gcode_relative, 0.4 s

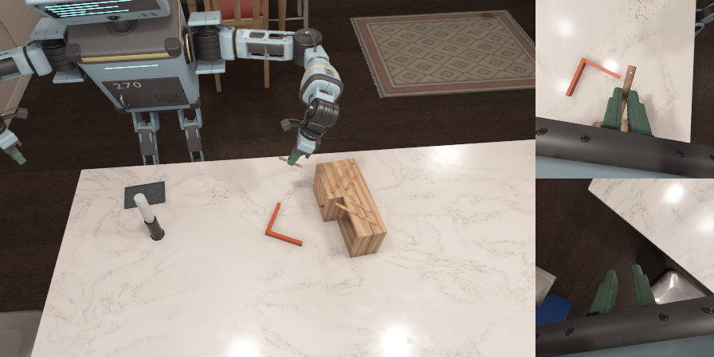R 408 -349 283, 0 0 -100, 65 76 0, 22. L 452 493 224, 4 -40 -92, -97 21 -14, 9. Base. Camera 1219 349 1166, -60 5 -80, 9 100 -1

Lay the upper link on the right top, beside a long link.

T2 G91 G1 X5.9 Y77.7 Z-6.7 A12.4 B6.6 C32.9 S7.8
